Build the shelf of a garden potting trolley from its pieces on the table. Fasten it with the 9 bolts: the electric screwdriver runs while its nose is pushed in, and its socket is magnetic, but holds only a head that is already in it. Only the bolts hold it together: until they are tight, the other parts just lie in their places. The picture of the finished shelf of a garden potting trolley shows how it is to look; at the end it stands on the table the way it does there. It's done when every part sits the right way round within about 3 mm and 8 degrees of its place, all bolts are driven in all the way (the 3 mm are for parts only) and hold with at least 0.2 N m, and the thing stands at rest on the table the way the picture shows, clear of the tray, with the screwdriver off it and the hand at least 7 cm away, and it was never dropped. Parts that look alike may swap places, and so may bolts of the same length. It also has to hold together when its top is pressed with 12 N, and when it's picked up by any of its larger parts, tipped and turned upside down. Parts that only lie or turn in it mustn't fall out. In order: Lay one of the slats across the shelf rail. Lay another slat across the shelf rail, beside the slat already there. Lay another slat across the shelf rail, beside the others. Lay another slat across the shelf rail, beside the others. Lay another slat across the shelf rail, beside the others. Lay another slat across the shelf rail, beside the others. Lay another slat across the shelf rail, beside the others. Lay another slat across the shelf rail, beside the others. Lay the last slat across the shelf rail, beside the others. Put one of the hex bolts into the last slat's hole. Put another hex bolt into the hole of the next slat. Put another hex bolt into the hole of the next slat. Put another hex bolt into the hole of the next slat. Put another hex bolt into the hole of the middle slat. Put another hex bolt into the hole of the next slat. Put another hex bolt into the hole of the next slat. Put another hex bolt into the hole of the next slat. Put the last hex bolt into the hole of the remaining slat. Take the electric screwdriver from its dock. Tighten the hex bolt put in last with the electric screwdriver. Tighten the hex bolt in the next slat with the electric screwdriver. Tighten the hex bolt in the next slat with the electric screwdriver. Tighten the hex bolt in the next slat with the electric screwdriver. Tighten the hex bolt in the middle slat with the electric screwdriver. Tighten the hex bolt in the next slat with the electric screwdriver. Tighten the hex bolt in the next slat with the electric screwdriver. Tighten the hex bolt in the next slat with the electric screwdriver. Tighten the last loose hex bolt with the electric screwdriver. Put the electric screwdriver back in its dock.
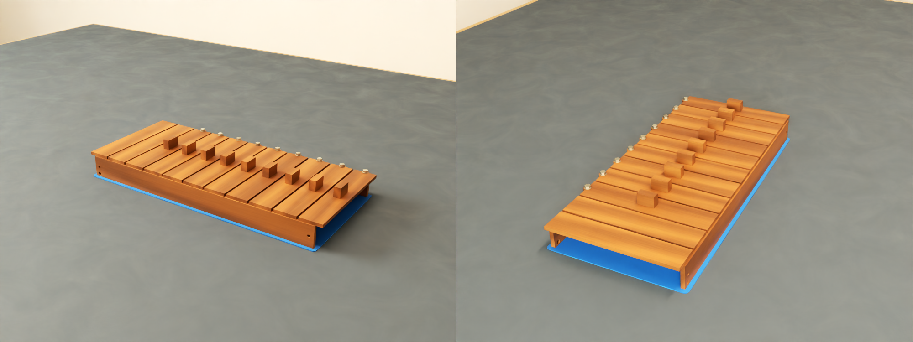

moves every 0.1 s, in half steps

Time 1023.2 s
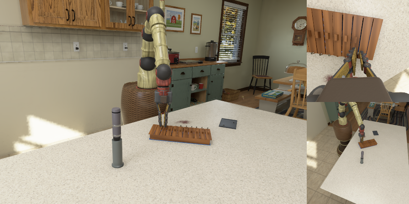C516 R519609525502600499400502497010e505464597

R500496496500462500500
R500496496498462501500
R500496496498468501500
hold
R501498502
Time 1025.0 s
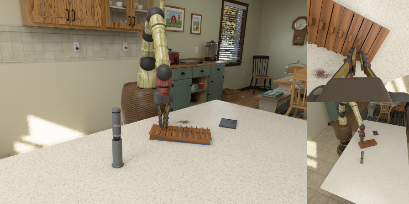C516 R519609523501600499404501473010e505464596

hold
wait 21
R499500503500500500495
hold
hold
hold
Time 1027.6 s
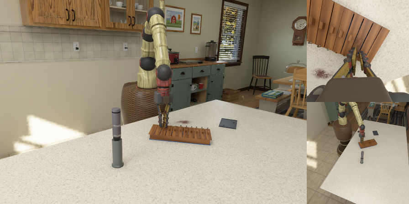C516 R519609523501600499404501473010e505465596

hold
hold
R499498503
hold
hold
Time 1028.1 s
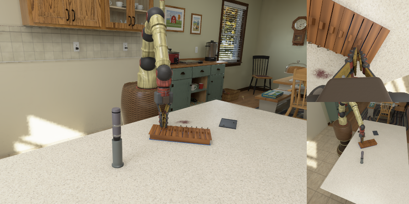C516 R519609523501600499404501473005e505465596

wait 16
R499494503
R499488503
R499480503
R499474503
R499476503
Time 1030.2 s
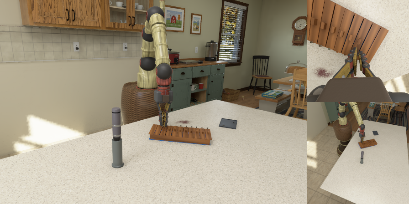C516 R519608523501600499404501473005e505463597

R501480502
R515482503500510500500
R533482503501524502500
R548486504501534502500
R555492505501536502500
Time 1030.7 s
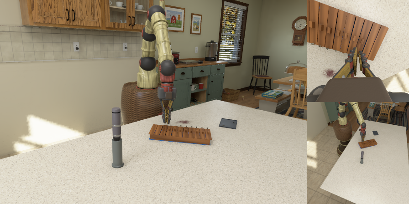C516 R524603524500600500401500487005e508462598

R557496505500536500500
R555500505500536500500
R540502503500532500500
R522502504500524500500
R510502501500514500500
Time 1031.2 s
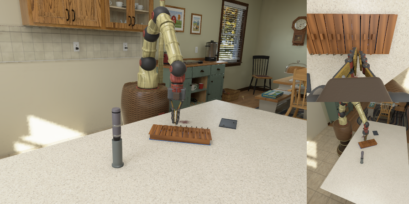C516 R535604524499600500401499515005e514463598

R505502502
R504500503
R504498503
R502498504
R502498504
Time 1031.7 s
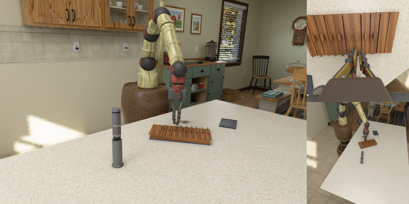C516 R536605524499600500402499517005e514464597

hold
hold
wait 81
R500498504498500501500
R499500507496500502500
R500500509497500504500
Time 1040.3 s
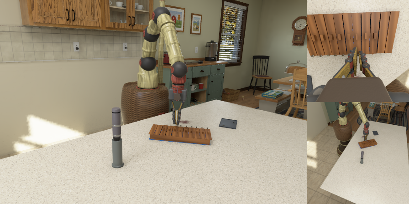C516 R537605525499600499402499517005e514464598

R500498509497500504500
R500498504
R499500503
R499502503
R499502503
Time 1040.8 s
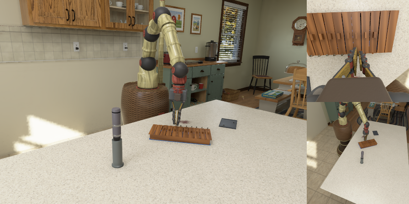C516 R537606525497600498402498517005e515464598

R501500502
R501500502
hold
R499502503
R499502503
